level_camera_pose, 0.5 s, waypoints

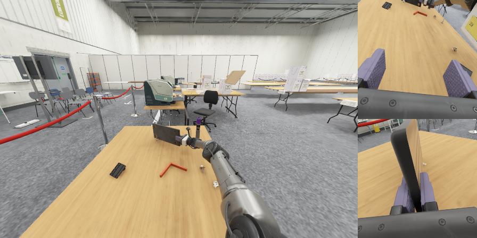R -10 522 881, -84 5 55, 55 -2 84, 13. L -271 405 -369, 17 9 98, 98 -7 -17, 94. Base. Head -80 22. Camera 1384, 0 37 93, 100 0 0
R498631470416505555555498584013 L432601158517509598598493483094 B500500500 E500500

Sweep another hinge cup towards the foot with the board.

R493630464409504541541499591000 E500501
